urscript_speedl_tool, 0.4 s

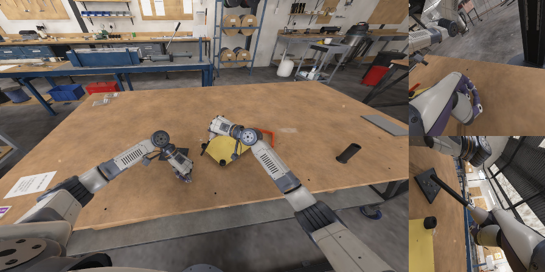R 43 434 550, -23 56 80, -89 -44 6, 0, tips 35 64 103, 20 38 68, 6 37 68, -9 32 64, -22 31 62. L -93 569 329, 2 100 -9, -89 6 45, 0, tips 18 -41 105, 19 -54 107, 7 -44 63, -10 -43 57, -22 -42 52. Base. Head 12 42. Camera 583, 0 67 74, 100 0 0

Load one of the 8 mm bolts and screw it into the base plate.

speedl(in_tool([0.000, 0.000, 0.000, 0.00, 0.00, 0.00]), a=5) # right
rq_move(255) # right
set_thumb([0.000, 0.000, 0.000]) # right
set_index([-0.004, 0.000, 0.000]) # right
set_middle([0.000, 0.000, 0.000]) # right
set_ring([0.000, 0.000, 0.000]) # right
set_little([0.000, 0.000, 0.000]) # right
speedl(in_tool([-0.012, -0.002, -0.040, 0.00, 0.00, 0.00]), a=5) # left
rq_move(255) # left
set_thumb([0.000, 0.000, 0.000]) # left
set_index([0.000, 0.000, 0.000]) # left
set_middle([0.000, -0.003, -0.002]) # left
set_ring([-0.002, -0.001, -0.004]) # left
set_little([-0.001, 0.000, -0.002]) # left
set_base([0.000, 0.000, 0.000])
set_head([0.00, 0.00])
